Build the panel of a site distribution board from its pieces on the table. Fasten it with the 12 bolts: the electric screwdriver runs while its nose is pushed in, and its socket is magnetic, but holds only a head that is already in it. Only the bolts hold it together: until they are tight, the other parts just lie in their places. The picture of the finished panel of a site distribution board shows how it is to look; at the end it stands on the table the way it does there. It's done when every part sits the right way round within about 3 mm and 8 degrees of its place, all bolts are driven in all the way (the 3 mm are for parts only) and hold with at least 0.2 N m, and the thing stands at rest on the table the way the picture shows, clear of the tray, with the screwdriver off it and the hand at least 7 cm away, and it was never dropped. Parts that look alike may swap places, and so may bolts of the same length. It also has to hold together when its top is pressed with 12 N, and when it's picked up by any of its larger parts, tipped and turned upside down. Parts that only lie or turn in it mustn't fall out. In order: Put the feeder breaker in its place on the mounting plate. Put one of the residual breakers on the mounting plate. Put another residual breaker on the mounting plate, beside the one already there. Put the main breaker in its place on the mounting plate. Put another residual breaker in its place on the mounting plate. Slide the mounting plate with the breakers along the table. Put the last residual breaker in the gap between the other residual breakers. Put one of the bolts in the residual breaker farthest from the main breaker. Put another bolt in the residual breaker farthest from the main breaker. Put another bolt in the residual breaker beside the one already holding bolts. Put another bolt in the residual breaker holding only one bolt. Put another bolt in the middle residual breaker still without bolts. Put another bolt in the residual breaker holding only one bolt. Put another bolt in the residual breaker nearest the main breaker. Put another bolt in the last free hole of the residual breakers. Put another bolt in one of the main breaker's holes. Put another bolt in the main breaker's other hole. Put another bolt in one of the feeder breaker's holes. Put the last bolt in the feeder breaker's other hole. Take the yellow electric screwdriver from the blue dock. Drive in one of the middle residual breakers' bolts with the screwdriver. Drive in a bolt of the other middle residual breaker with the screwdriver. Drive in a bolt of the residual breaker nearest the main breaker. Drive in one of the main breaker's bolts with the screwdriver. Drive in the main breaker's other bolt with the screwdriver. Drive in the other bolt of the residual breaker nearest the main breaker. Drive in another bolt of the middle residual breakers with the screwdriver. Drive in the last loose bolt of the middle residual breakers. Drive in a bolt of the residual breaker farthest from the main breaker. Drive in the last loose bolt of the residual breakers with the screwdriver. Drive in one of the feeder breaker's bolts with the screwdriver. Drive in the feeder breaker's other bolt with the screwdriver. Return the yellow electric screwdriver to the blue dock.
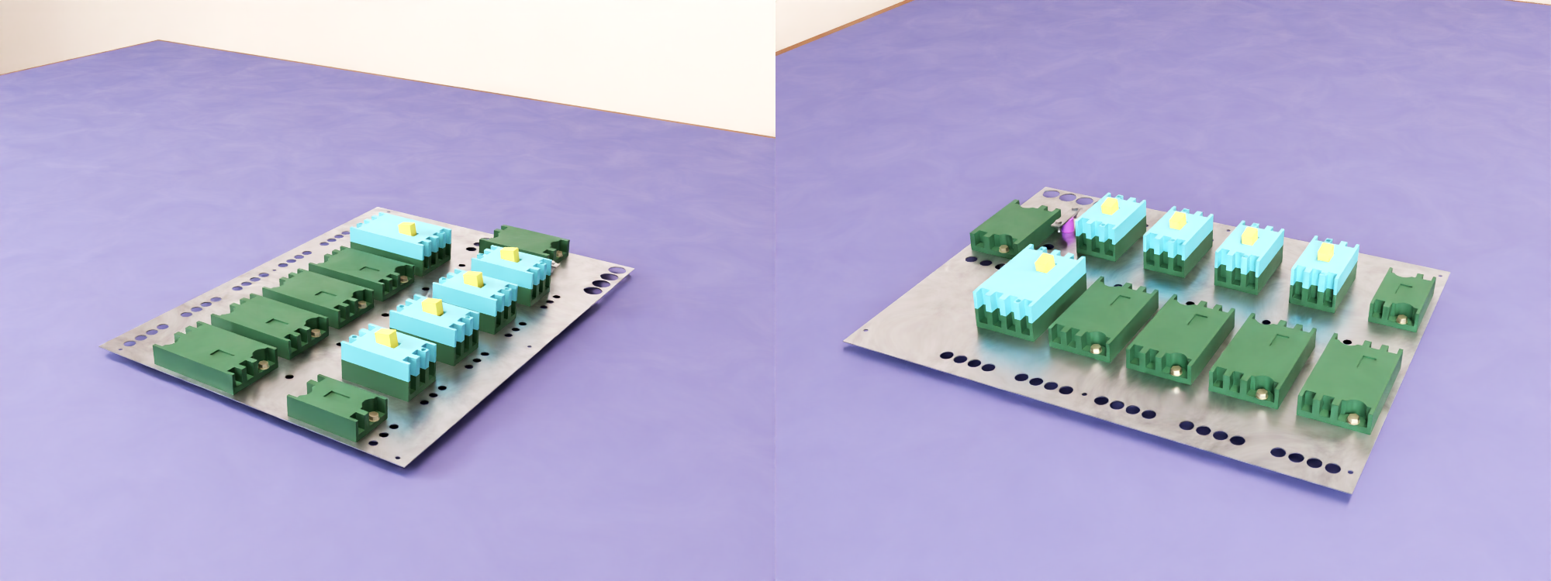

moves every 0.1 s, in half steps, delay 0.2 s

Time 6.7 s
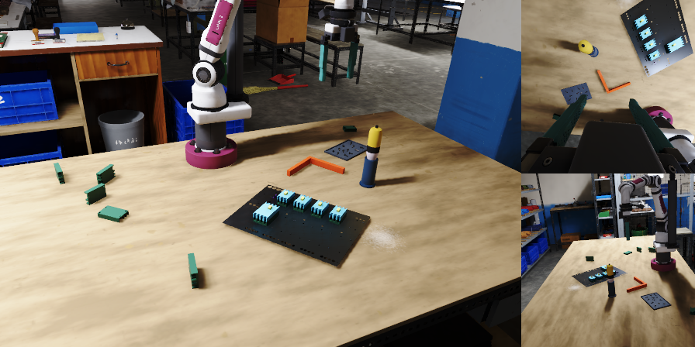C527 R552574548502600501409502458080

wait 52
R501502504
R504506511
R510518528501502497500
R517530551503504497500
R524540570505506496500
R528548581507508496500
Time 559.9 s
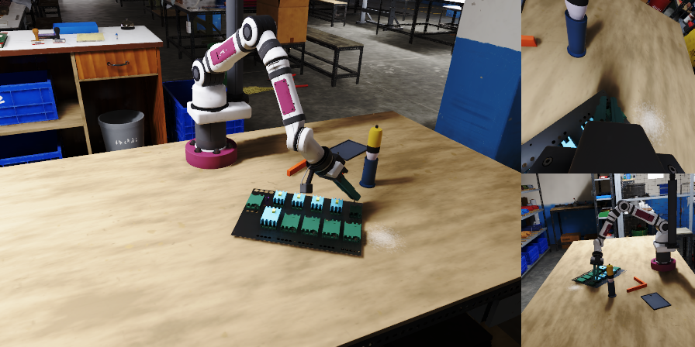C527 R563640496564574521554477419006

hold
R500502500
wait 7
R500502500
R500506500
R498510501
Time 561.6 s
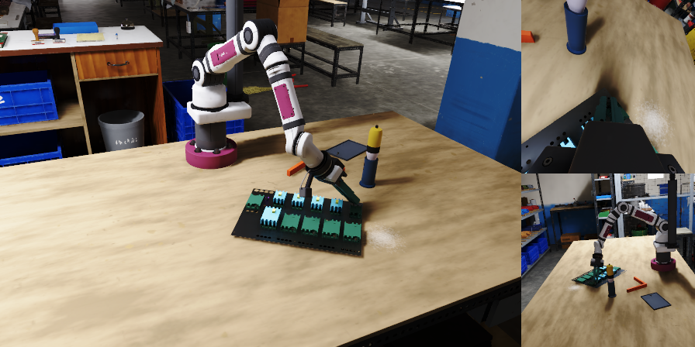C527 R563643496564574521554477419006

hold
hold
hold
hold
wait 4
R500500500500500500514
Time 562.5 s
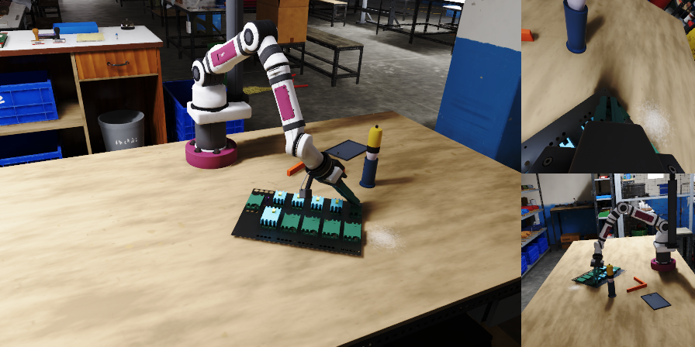C527 R563643496564574521554477419006

R500500500500500500504
hold
hold
hold
hold
hold
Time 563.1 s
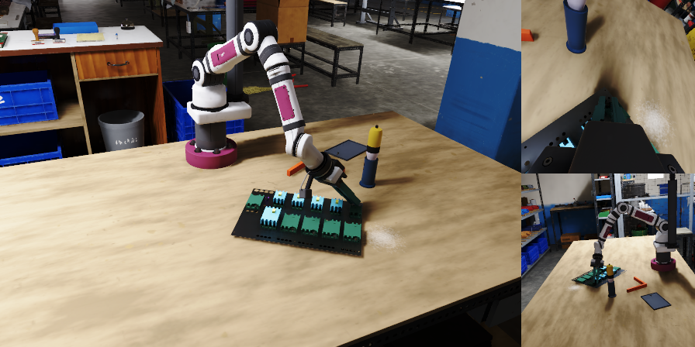C527 R563643496564574521554477419010

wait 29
R500496500
R500492500
R499484509501500502500
R494478521499498504500
R489480544499494509500
R485488573500492513500
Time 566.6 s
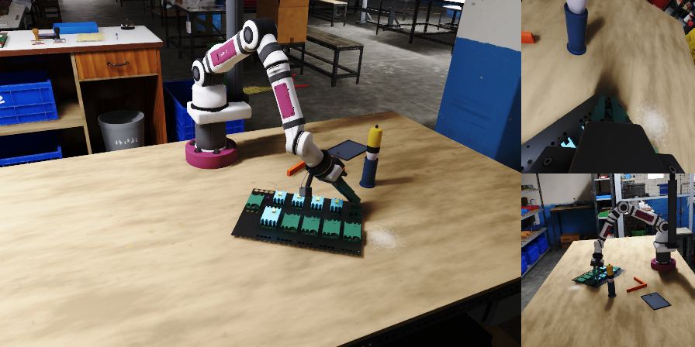C527 R563640498563575521554477419010

R480496591499488517500
R477502601498486520500
R476504605497486522500
R479504606495484523500
R487506606494482525500
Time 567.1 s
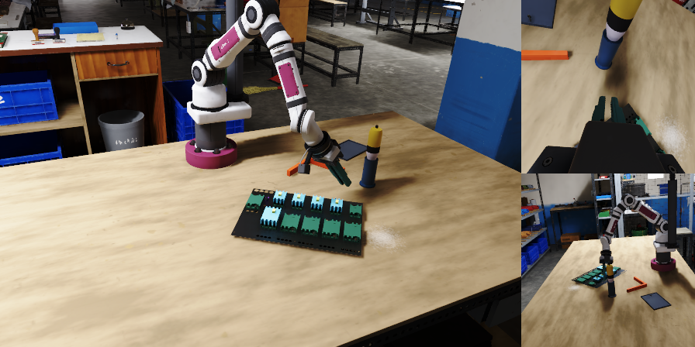C527 R558639519551583524563483424010

R494506608492480526500
R499508608490480527500
R499508608488482527500
R502508607486482526500
R510506604483480525500
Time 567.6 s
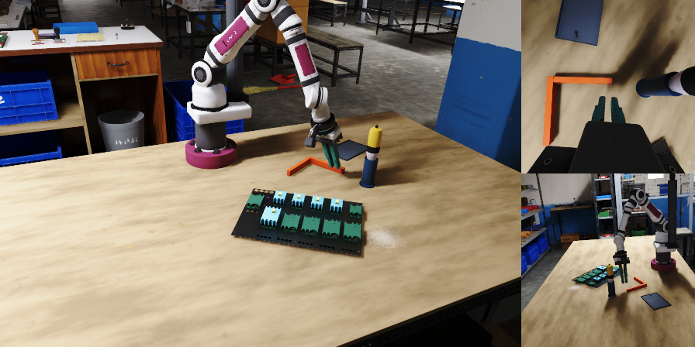C527 R555640548526594522577494436010

R522506602482480521500
R532506601481482519500
R535508592482486517500
R534512575485490511500
R526512552491492505500
